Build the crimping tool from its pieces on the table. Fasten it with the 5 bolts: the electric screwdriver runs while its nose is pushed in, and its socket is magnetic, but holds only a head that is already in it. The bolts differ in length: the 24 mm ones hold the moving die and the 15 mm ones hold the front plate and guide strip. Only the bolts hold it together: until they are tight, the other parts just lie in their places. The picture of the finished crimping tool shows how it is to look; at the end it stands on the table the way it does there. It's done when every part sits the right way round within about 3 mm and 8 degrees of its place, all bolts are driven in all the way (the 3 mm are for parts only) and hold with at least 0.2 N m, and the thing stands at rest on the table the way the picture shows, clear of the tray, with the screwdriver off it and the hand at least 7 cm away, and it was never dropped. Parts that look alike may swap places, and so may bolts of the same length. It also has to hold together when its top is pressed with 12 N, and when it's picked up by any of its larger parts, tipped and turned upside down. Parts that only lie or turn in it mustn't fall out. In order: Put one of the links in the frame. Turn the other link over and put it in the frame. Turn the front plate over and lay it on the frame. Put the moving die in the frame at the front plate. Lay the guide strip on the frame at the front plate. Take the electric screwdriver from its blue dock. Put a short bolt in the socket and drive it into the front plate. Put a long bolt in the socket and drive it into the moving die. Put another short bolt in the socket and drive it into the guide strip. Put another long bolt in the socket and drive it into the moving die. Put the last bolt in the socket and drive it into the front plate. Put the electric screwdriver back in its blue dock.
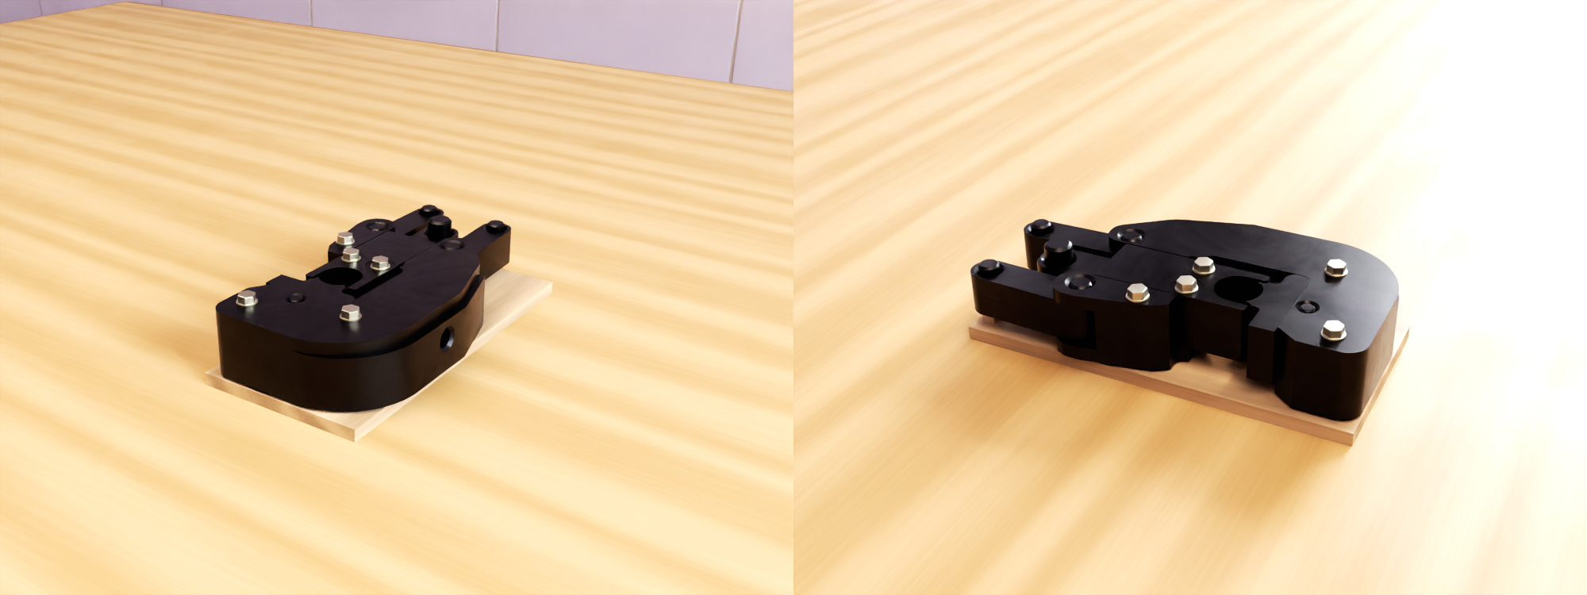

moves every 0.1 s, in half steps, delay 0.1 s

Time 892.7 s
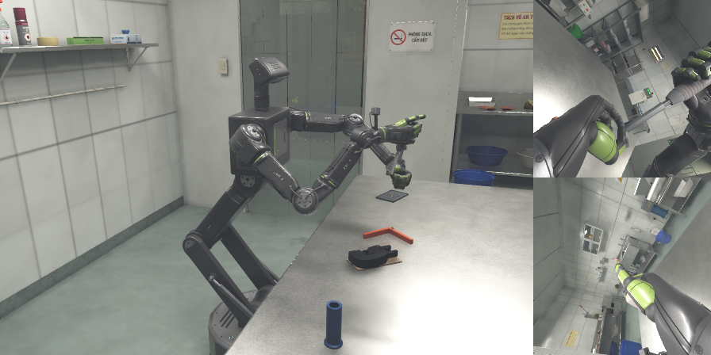C517 R631570659554474580584524451000t565595580i522554584m505552582r488549580l470555581e532631619 L616621658425483437439483577000t518458606i519449607m506455562r490457556l478458551e597592761

L498496500498516502500
L498496500i502512492
L498496500500502500500
hold
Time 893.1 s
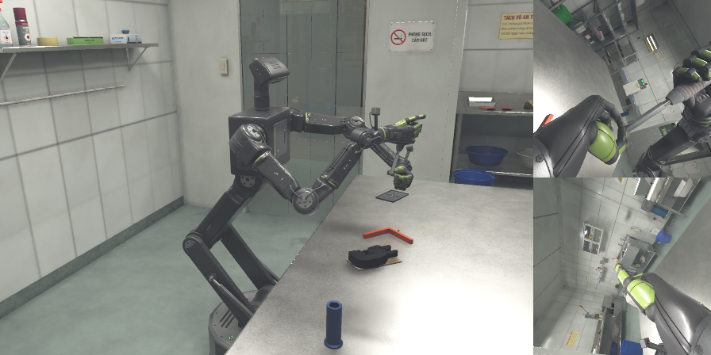C517 R631570659554474580584524451000t565595580i522554584m505552582r488549580l470555581e532631619 L616621658419480446448482584000t518458606i520449607m506455562r490457556l478458551e596594754

Lt502486491
hold
hold
hold
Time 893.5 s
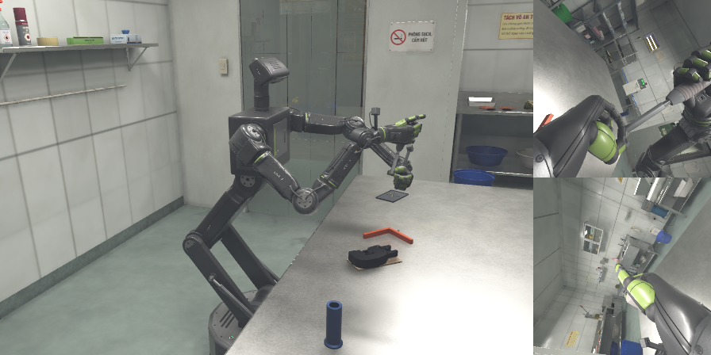C517 R631570659554474580584524451000t565595580i522554584m505552582r488549580l470555581e532631619 L616621658419480446448482584000t518457606i520449607m506455562r490457556l478458551e596594754

L496496501
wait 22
L498494500
L498492502
L497496503
L497502503
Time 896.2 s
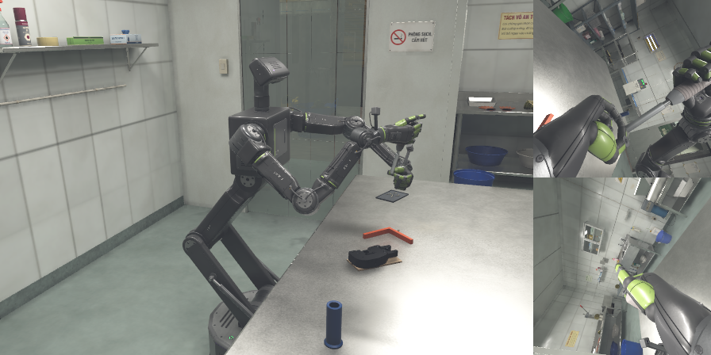C517 R631569659554474580584524451000t565595580i522554584m505552582r488549580l470555581e532631619 L616621658419480446448482584000t518457606i520449607m506455562r490457556l478458551e597594755

L495508503
L495512503
L495514503500502500500t501488492i502511493m500500501
L495510503
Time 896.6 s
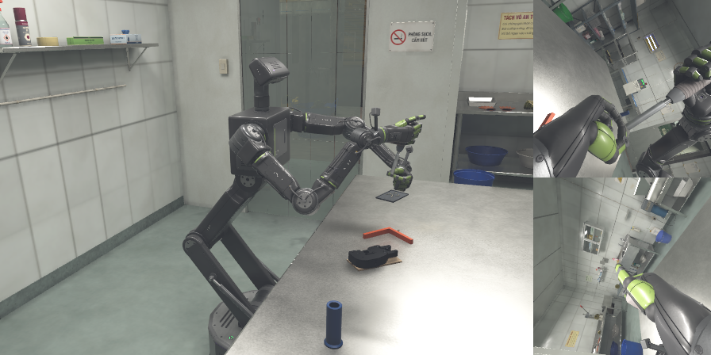C517 R631570659554474580584524451000t565595580i522554584m505552582r488549580l470555581e532632619 L616623659419480446449482584000t518457607i520449607m506455562r490457556l478458551e596595754

L498494500500500500500r500500501l500500501
Lm500500501
L498494500t501489493i502510494
R498498500 Ll501501500
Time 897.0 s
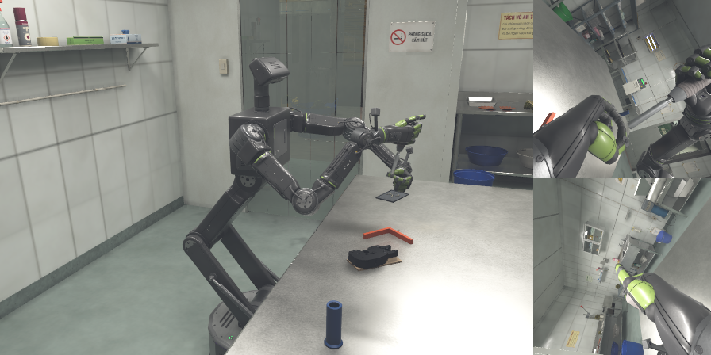C517 R631570659554473580584524451000t565595580i522554584m505552582r488549580l470555581e532632619 L616623659418480446449482584000t518457607i519449608m506455563r490458557l478458552e596595754

R498498500 Lm500500501
Lt501490494i502509495l501501500
Lr500500501l500500501
Lt501491494i502508495m500500501
Lt501492495i502507496m500501502
Lr500501501l501500501
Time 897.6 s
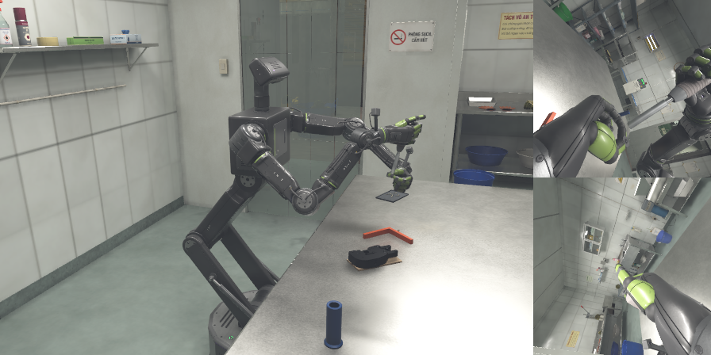C517 R631570659554473580584524451000t565595580i522554584m505552582r488549580l470555581e532632620 L616623659418480446449482584000t518457607i519449608m507455565r490458558l478459553e596595754

hold
Lm500500501l501501501
Lr500500501
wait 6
Lt500495496i500504497m500500502r500500501l500500501
Lt500502498i500497498m500500505r500500502l501501502
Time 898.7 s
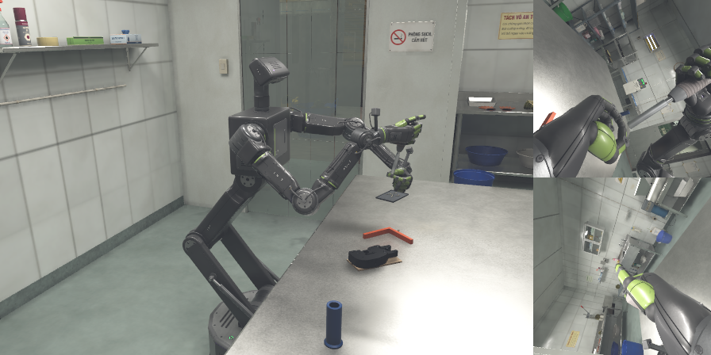C517 R631570659554473580584524451000t565595580i522554584m505552582r488549580l470555581e532632619 L616623659418480446449482584000t518457607i520449608m507456567r490459560l479460554e596595754

Lt500508500i499491500m500500503r500500504l501502503
Lt500509500i499491500m500500502l500502503
Lm500500502l500500502
Lm500500504r500500502l500500502
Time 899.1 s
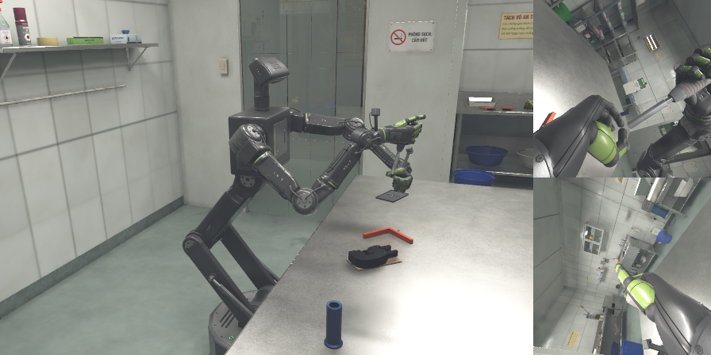C517 R631570659554473580584524451000t565595580i522554584m505552582r488549580l470555581e532632619 L616623659418480446449482584000t518463606i519442607m507456570r490459563l479462557e596595754

Lm500500502
Lm500500502
Lr500501501l500499501
hold
L505500505r500501501
L515502513
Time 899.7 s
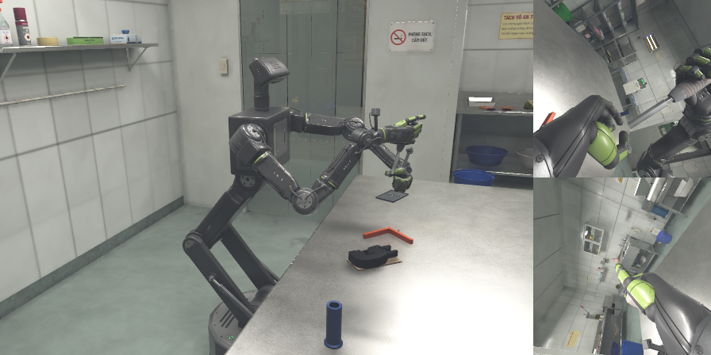C517 R631570659554473580584524451000t565595580i522554584m505552582r488549580l470555581e532632619 L616623659418480446449482584004t518467606i518440607m507457574r490460566l479461559e596596754

L523508520
L528514524
L528516524
L523512520
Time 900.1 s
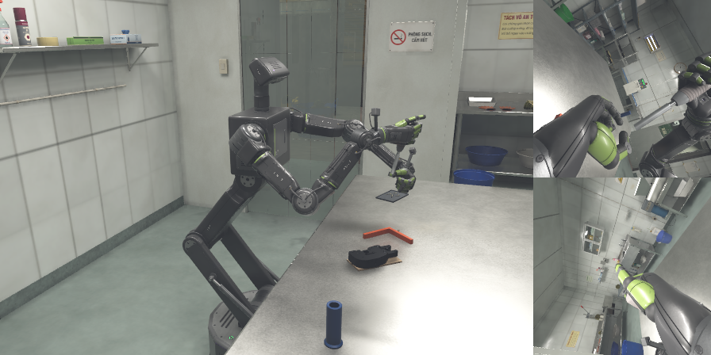C517 R631570659554474580584524451000t565595580i522554584m505552582r488549580l470555581e532632620 L622626663418480446449482584004t518467606i518440607m507457574r490460566l479461560e595600752

L513506511
hold
hold
hold
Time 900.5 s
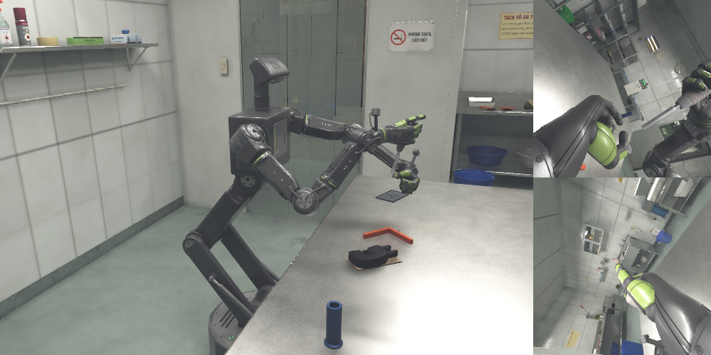C517 R631570659554473580584524451000t565595580i522554584m505552582r488549580l470555581e532632620 L625627665418480446449482584004t518467606i518440607m507457574r490460566l479461560e595602750

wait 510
L497496503500498500500
L501496506502492502500
L507492511505486503500
L512490518506476507500
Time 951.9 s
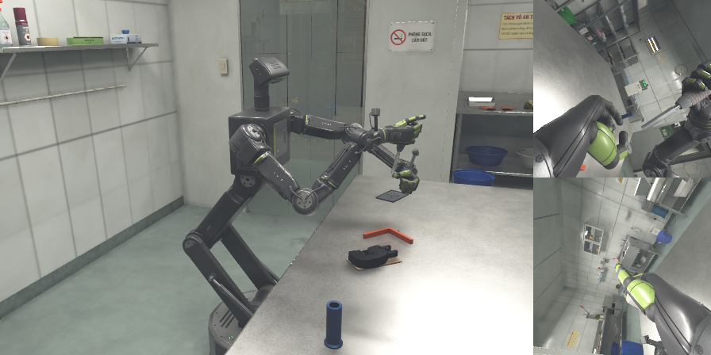C517 R631570659554473580584524451000t565595580i522554584m505552582r488549580l470555581e532632619 L625627666420480444447481583004t518467606i518440607m507457574r490460566l479461560e595601752

L517488523508470508500
L518488525508468508500
L518486525508466508500
L517488523510466510500
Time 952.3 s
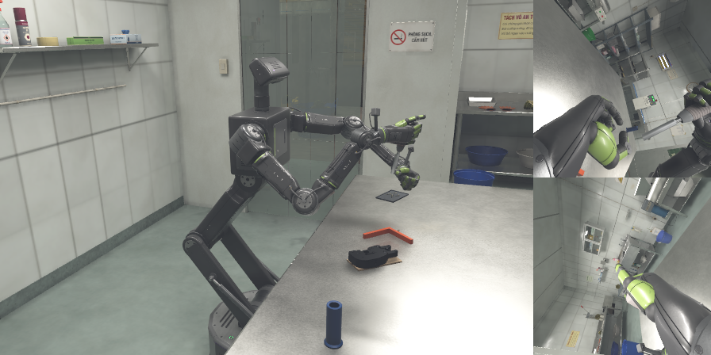C517 R631570659554473580584524451000t565595580i522554584m505552582r488549580l470555581e532632619 L630625670437478426431473567004t518467606i518440607m507457574r490460566l479461560e596594770

L517486521510466510500e490478556
L517488521510464508500
L519486520508464508500
L519490520508466510500
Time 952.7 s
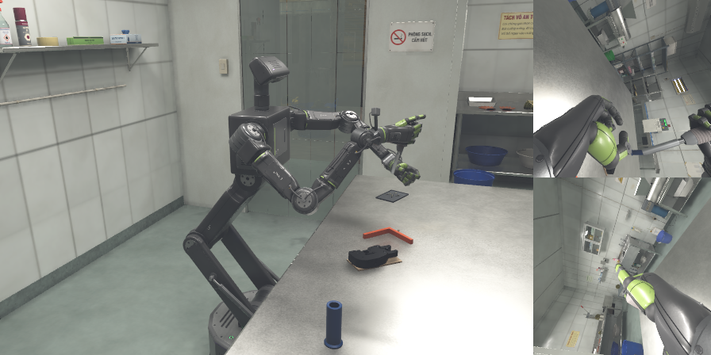C517 R631570659554474580584524451000t565595580i522554584m505552582r488549580l470555581e531631620 L636623674460481410418464544004t518467606i518440607m507457574r490460566l479461560e593591783

L517490519508468508500
L511492514508476507500
L506494509505484505500
L503492505503486503500
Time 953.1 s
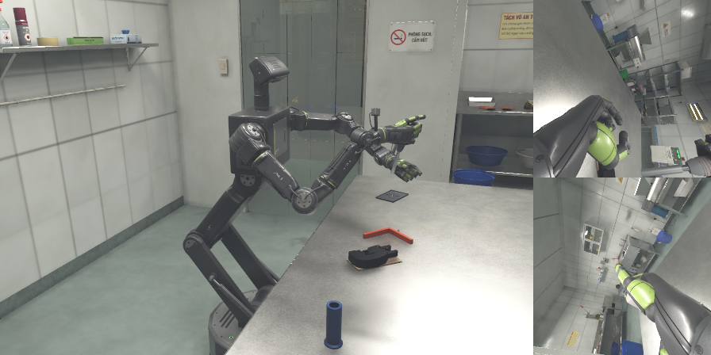C517 R631570659554474580584524451000t565595580i522554583m505552582r488549580l470555581e531631619 L640622677479484404414457526004t518467606i518440607m507457574r490460566l479461560e589595790

L500494502503488503500
L498494500503490503500
L501492504503488503500e472582504
L506492509505484503500e465596498
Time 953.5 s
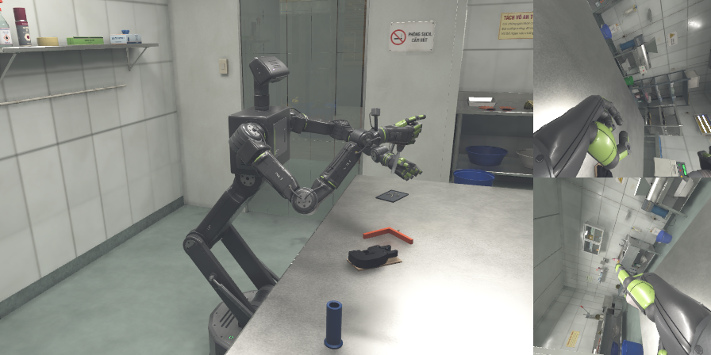C517 R631570659554474580584524451000t565595580i522554583m505552582r488549580l470555581e531632619 L641621678489486402413453516004t518467606i518440607m507457574r490460566l479461560e584610793

L511490514505480505500
L513488513505478505500
L514490517508474507500
L516492525512470510500
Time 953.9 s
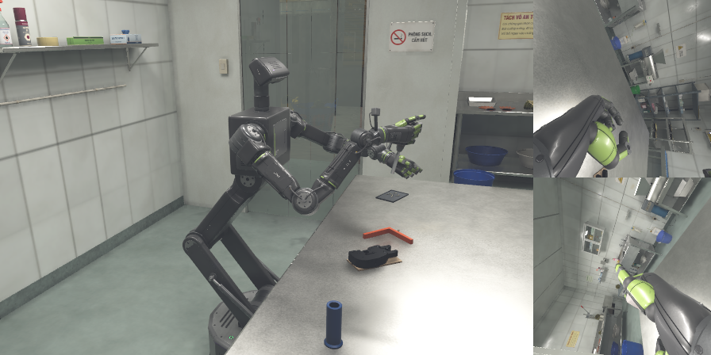C517 R631570659554474580584524451000t565595580i522554583m505552582r488549580l470555581e532632619 L645620681504491401414450501004t518467606i518440607m507457574r490460566l479461560e578624791

L515500538517470511500
L513510548523474511500
L509520559528482514500
L504522565530488516500
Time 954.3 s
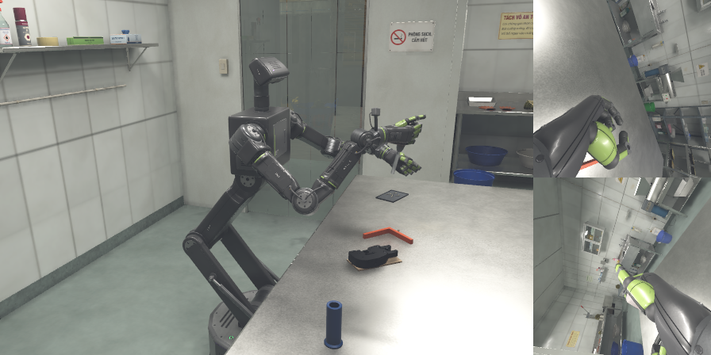C517 R631570659554473580584524451000t565595580i522554583m505552582r488549580l470555581e532632619 L648622689523503403419445479004t518467606i518440607m507457574r490460566l479461560e577625792

L500528566532490515500
L501528567532492515500
L500528566533492517500
L500530566535492517500
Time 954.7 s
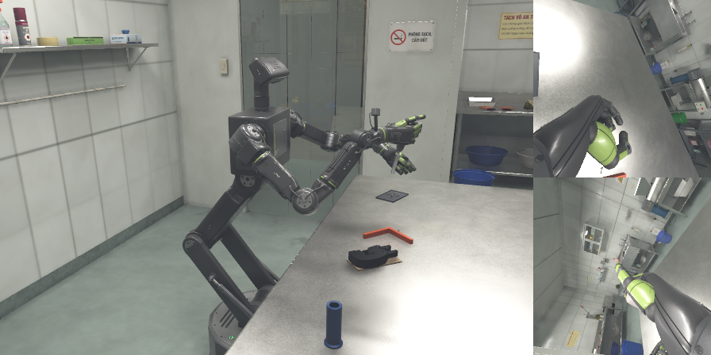C517 R631570660554474580584524451000t565595580i522554583m505552582r488549580l470555581e532632620 L650630706529532410430443457004t518467606i518440607m507457574r490460566l479461560e576617800

L502530565534492515500e505470515
L503530567532492515500
L505530567532492515500
L505530567534490515500
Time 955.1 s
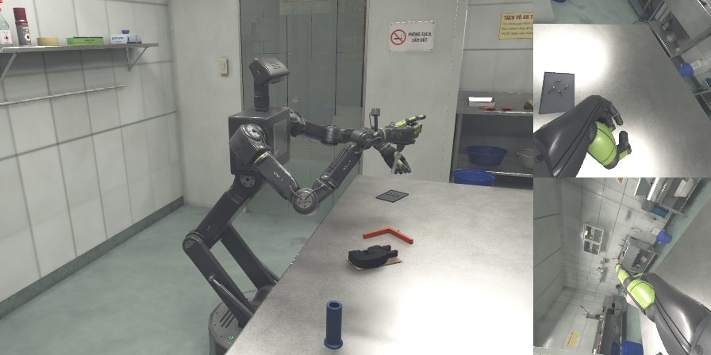C517 R631570659554474580584524451000t565595580i522554583m505552582r488549580l470555581e532632619 L651638721530556422440448440004t518467606i518440607m507457574r490460566l479461560e577612803

L505530567535490517500
L505528567533492517500
L502532565532492515500
L502532563534492515500
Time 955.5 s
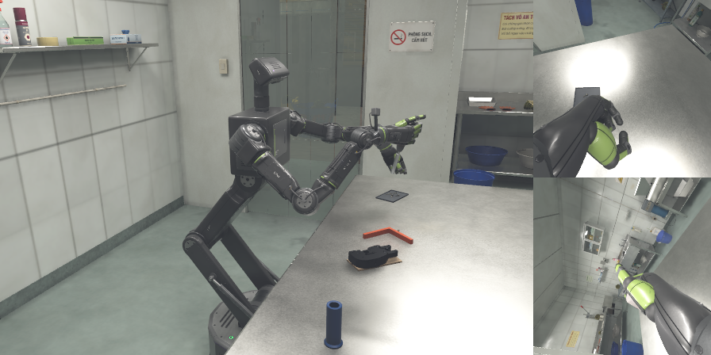C517 R631570659554474580584524451000t565595580i522554583m505552582r488549580l470555581e532632619 L652645735526574438449456426004t518467606i518440607m507457574r490460566l479461560e578610803

L502532565534490515500
L502532565532490515500
L502532565532492515500e512488489
L502532565534492515500
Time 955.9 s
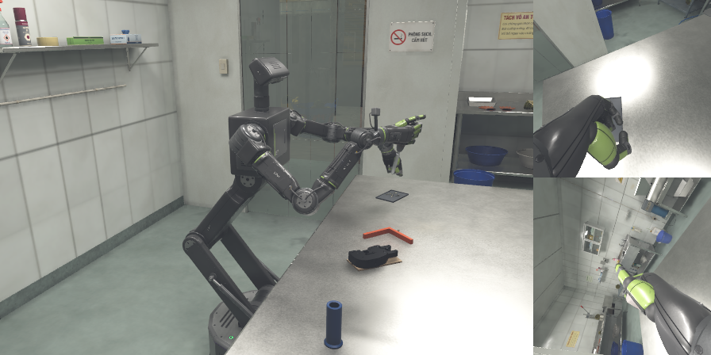C517 R631570659554474580584524451000t565595580i522554583m505552582r488549580l470555581e532632619 L653653750520589460459470414004t518467606i518440607m507457574r490460566l479461560e579609802

L504530565534490515500
L502530563532490515500
L503528561532492515500
L504528554530492514500
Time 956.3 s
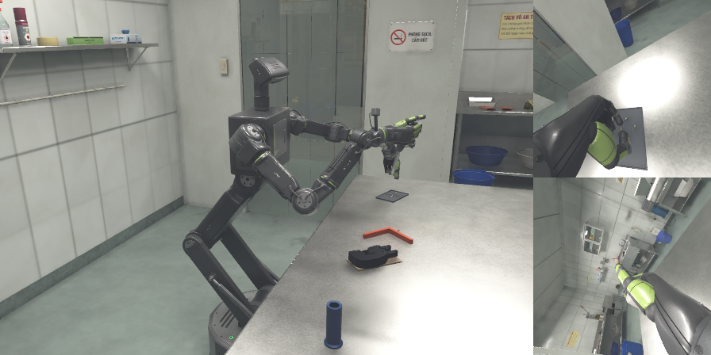C517 R631570659554474580584524451000t565595580i522554583m505552582r488549580l470555581e532632619 L653662767509599487469490406004t518467606i518440607m507457574r490460566l479461560e582609798

L503524542523494511500e513500477
L501516531518496506500
L500504516
L497500505504498501500
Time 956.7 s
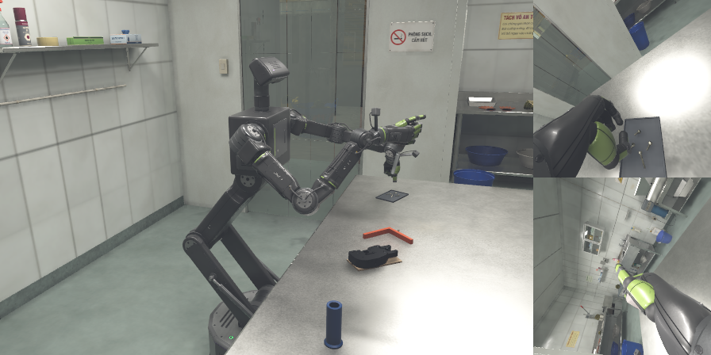C517 R631570659554474580584524451000t565595580i522554583m505552582r488549580l470555581e532632619 L654667776502600502473503404004t518467606i518440607m507457574r490460566l479461560e584609795

hold
L498496498500500500500
L498496498
hold
hold
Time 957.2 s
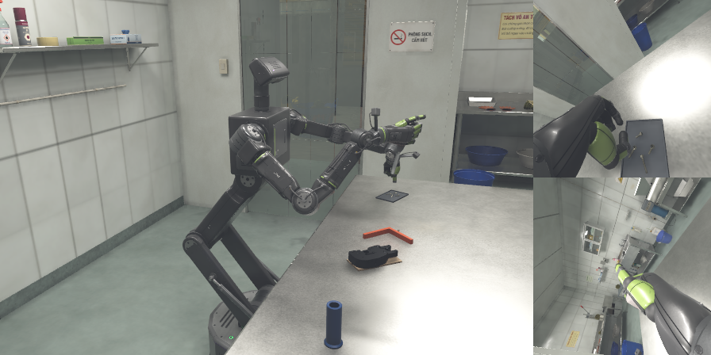C517 R631570659554474580584524451000t565595580i522554583m505552582r488549580l470555581e532632619 L654667776501600503473503404004t518467606i518440607m507457574r490460566l479461560e584609794

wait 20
L498508498
L498526498500498500500
L498540498500496500500
L500548500500496498500
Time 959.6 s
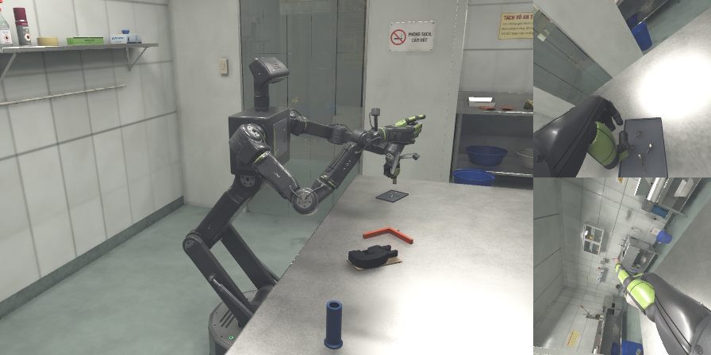C517 R631570659554474580584524451000t565595580i522554583m505552582r488549580l470555581e532632619 L654671776501600503474503403004t518467606i518440607m507457574r490460566l479461560e584611792

L500546500500496498500
L500536500
L500524498
L498518498
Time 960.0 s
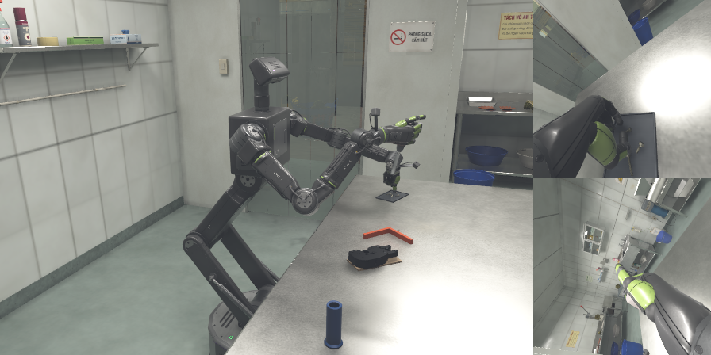C517 R631570659554474580584524451000t565595580i522554583m505552582r488549580l470555581e532632619 L655681776501600503476503403004t518467606i518440607m507457574r490460566l479461560e584615789

L497510497
L498502498
hold
hold
